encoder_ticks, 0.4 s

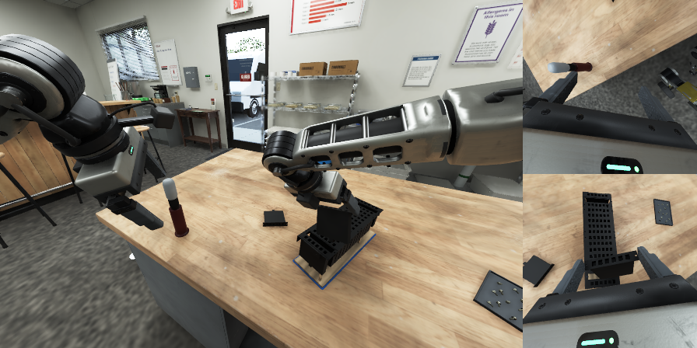R joints 118 0 -114 85 -93 99 104, 497 -60 219, 41 -55 -72, -52 -79 31, 93. L joints 103 76 -64 134 -82 102 -1, 347 281 290, 42 0 -91, -78 -51 -36, 108. Torso joints 331. Base. Camera 129 22 474, 87 22 -45, 24 -97 0
3386,2046,745,3015,992,3174,3228,93,3219,2917,1315,3570,1112,3208,2031,108,331,0,0,2048

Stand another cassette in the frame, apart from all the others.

3367,1992,728,2980,953,3166,3290,80,3218,2917,1315,3570,1112,3207,2031,108,331,0,0,2048
